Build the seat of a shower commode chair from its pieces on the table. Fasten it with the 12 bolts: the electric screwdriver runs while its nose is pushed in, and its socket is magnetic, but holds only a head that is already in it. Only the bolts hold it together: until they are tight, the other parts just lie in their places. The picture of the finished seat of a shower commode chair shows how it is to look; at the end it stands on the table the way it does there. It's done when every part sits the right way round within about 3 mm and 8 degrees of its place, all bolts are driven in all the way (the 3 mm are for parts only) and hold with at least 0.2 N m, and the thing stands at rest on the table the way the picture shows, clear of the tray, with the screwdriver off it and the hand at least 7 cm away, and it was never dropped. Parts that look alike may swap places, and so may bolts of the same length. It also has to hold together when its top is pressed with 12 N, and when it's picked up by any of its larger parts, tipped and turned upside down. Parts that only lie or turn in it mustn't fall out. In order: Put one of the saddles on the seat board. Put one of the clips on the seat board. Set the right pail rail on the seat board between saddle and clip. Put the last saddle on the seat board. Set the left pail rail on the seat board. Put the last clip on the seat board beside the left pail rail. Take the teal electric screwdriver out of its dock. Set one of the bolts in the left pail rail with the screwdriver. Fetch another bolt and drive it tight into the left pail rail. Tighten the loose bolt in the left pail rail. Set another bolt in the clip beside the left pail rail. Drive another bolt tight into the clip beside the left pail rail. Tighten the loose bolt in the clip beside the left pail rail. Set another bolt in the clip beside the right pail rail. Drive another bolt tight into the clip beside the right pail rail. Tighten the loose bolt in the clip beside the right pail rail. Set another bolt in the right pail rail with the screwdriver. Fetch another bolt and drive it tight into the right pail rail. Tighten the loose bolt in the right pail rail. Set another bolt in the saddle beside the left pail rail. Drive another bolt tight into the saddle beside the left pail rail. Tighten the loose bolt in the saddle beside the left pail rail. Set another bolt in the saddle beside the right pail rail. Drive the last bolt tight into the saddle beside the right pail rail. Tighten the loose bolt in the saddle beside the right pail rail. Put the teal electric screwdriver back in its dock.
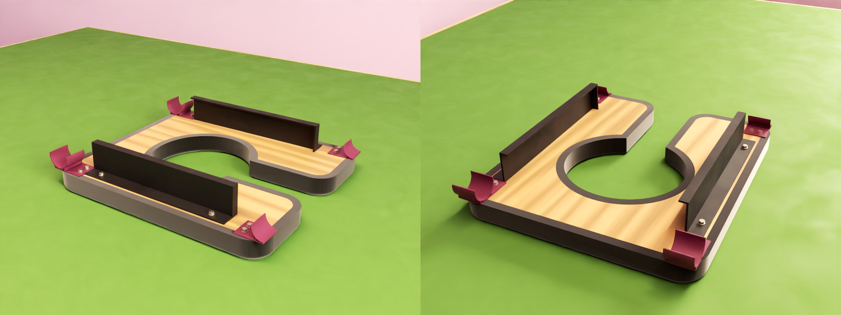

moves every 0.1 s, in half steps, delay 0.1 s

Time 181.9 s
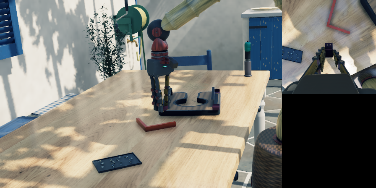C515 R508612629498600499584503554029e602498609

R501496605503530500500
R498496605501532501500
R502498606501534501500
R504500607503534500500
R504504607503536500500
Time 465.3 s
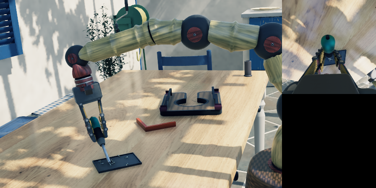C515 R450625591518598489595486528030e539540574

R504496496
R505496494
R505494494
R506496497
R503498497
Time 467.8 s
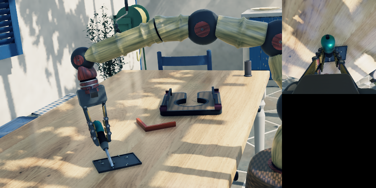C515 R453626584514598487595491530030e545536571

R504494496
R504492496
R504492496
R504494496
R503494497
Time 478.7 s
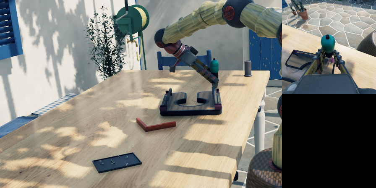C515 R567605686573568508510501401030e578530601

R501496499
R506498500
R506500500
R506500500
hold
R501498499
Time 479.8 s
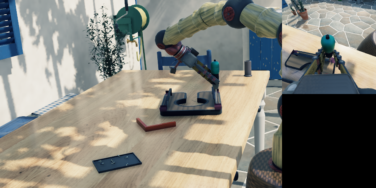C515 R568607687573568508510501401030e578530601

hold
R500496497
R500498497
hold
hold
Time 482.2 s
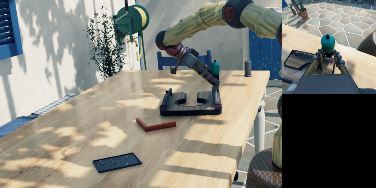C515 R568608686573568508510501401030e578530601

hold
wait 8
R500494497
hold
R500496497
hold
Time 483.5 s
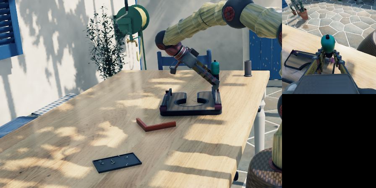C515 R568607686573568508510501401030e578530601

R501498499
hold
R501498499
hold
R501498496
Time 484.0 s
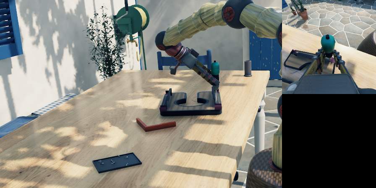C515 R568608687573568508510501401030e578530601

hold
R501500496
hold
R500496497
R501498499
hold
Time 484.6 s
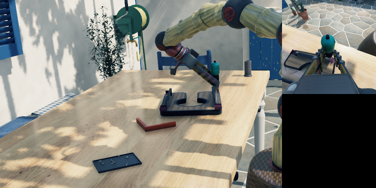C515 R568608686573568508510501401030e578530601

hold
hold
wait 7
R501498496
hold
R503498497
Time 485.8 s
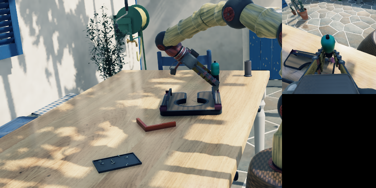C515 R568608686573568508510501401030e578530601

hold
R503500497
R501500499
R500500497
hold
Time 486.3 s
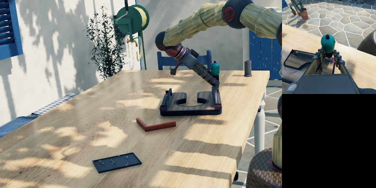C515 R568608686573568508510501401030e578530601

R503500494
hold
R504498496
R506498497
R506500500
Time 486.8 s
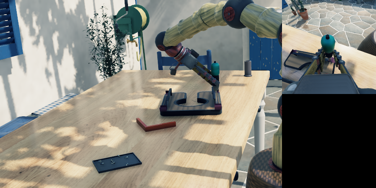C515 R568608686573568508510502401030e578530601

R503500500
hold
R501498499
R500498497
hold
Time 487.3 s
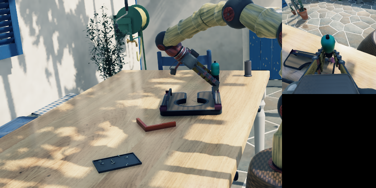C515 R568608686573568508510501401030e578530601

R503498497
hold
hold
hold
hold
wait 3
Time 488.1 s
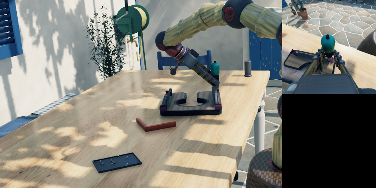C515 R568608686573568508510501401030e578530601

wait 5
R503500497
hold
R503502497
R503504497
R503506497
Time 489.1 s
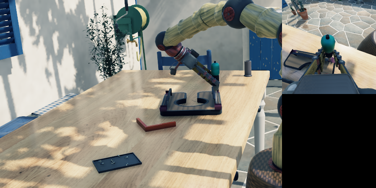C515 R568608686573568508510501401030e578530601

R503506497
hold
hold
hold
hold
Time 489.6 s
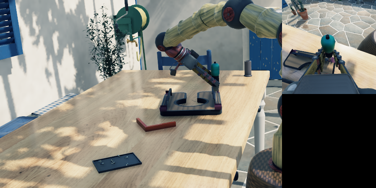C515 R568609686573568508510501401030e578531601

hold
hold
hold
R503500497
R503496497
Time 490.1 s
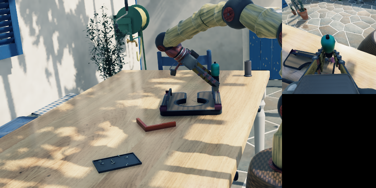C515 R568609686573568508510501401030e578531601

R501496499
hold
hold
R503498497
hold
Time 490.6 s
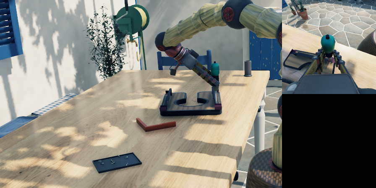C515 R568609686573568508510501401030e578531601

hold
R506498497500500503500
R510498495502500510500
R518498495503500517500
R527500495504500525500
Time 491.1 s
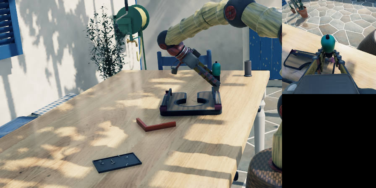C515 R569609686570571508510502401030e580529600

R532502495505500530500
R532502495505500530500
R531500493505500530500
R530502495504500528500
R527500495505500524500
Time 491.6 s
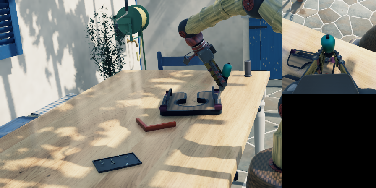C515 R577610685548587512509508401030e593522590

R518494495503500517500
R510490495
R504486498501502501500
R501488499
R503490497500500500500
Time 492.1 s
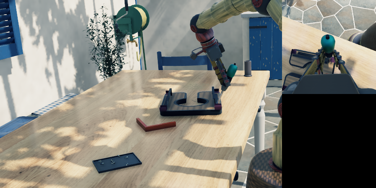C515 R581609685538592513507511401030e599520585

hold
hold
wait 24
R500490497
R500482497
R497466497501498499500
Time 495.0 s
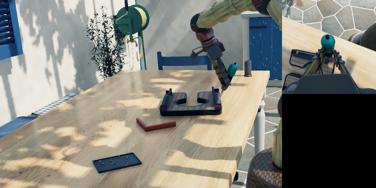C515 R581608685538592513508511401030e599519584

R493448493501492499500
R482436484503482497500
R469436471504470496500
R450446456505462494500
R433456443508456494500
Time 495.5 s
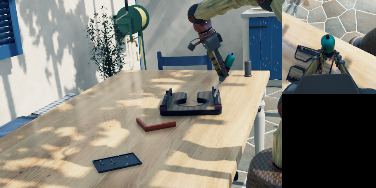C515 R577597682538590520521512403030e600516578

R423468433508456494500
R420478428505456494500e519502450
R420486428504458496500
R420490428504460496500
R421492426504462496500
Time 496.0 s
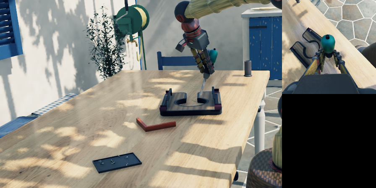C515 R557590665531586540558516420030e606514562

R421496426504462496500
R422496428504462496500
R422496428504462496500
R422496428506464497500
R421500426504464498500
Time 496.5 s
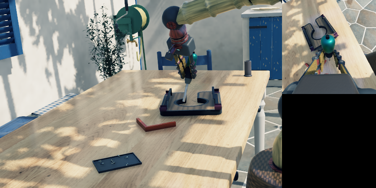C515 R533589644518582555585516449030e611514556

R421502426504464498500
R424506429503464497500e493510502
R425508430504466496500
R425506430506464497500
R427506429506464497500
